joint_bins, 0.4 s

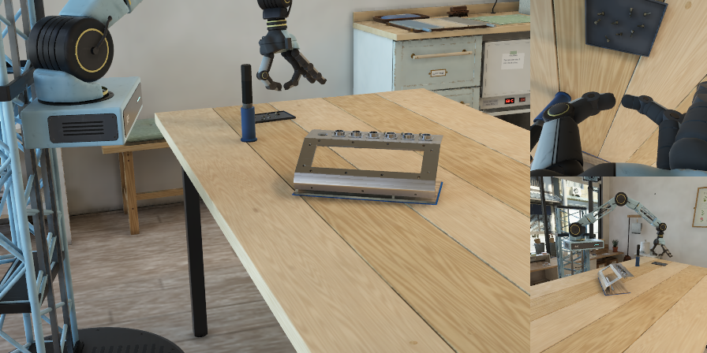R joints -52 51 5 75 -12 57 35, 548 635 110, 6 -11 -99, 89 45 1, 8, tips 0 -17 158, 30 125 157, 0 15 160, -30 123 158. Torso joints 464. Camera 409 -1680 579, 3 95 -31, 100 -4 -3

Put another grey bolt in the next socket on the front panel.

113 158 131 88 124 141 123 14 128 128 128 128 128 128 128 128 128 128 128 128 128
